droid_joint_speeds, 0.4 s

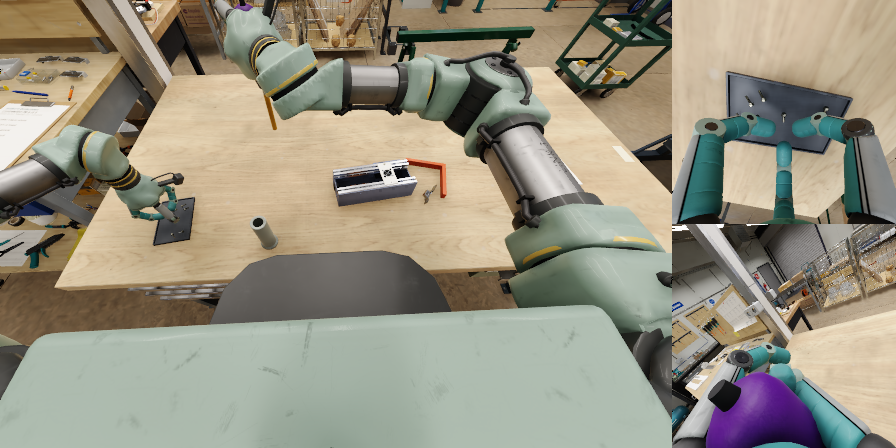R joints 88 8 -83 106 27 -80 -101, 609 158 397, 86 50 -3, 20 -39 -90, 10, tips 0 -1 137, -14 -8 56, 18 -12 84. L joints 69 69 -83 96 -127 93 -131, 448 454 29, 0 0 -100, -64 -77 0, 22, tips 0 19 133, 16 -9 133, -16 -9 133. Torso joints 317. Base. Camera 92 -1 574, 49 -3 -87, -5 -100 0

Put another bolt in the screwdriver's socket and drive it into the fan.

[0.01, -0.01, -0.01, -0.06, -0.02, 0.06, -0.02, 1.00, 0.000, 0.000, 0.000, -0.005, -0.003, -0.005, 0.000, 0.000, 0.000, 0.00, 0.04, 0.04, 0.03, 0.05, -0.02, 0.01, 0.75, 0.000, 0.029, 0.002, 0.023, -0.012, 0.000, -0.022, -0.013, 0.002, 0.000, 0.000, 0.000, 0.000]
